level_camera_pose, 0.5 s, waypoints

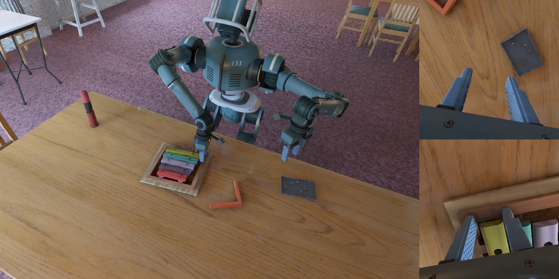R -3 917 891, 0 100 0, -27 0 -96, 37. L 310 690 685, -1 100 0, 83 0 56, 46. Base. Camera 1718, 2 67 74, 100 -3 0
R499729473500600500473500404037 L578672421499600500583500556046 B500500500

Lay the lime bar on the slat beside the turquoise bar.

R499729473500600500473500404000 L578673421
